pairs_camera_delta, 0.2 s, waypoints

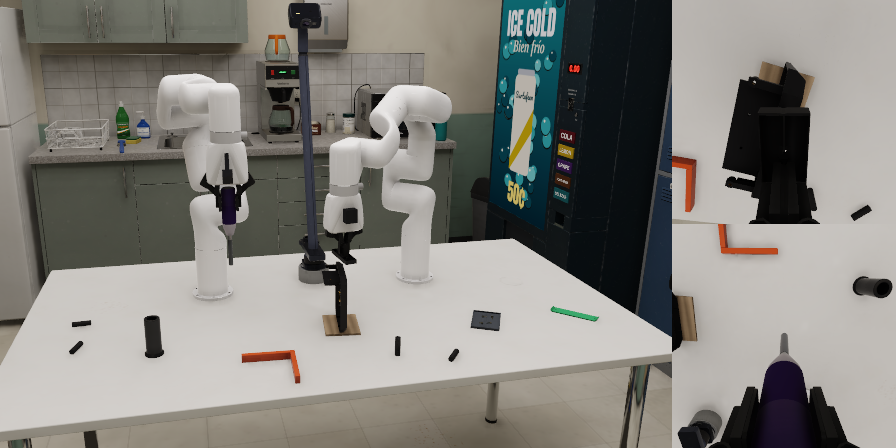R -270 -58 1649, 0 96 28, -99 4 -16, 35. L 21 63 1767, 0 96 29, 93 -11 35, 0. Camera 785, 0 -96 -28

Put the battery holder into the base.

R: position x=-1 y=-1 z=+0 rotation rx=+0.0 ry=+0.2 rz=+0.1 grip=-35 | L: position x=-40 y=+21 z=-2 rotation rx=+0.0 ry=+15.2 rz=+4.7
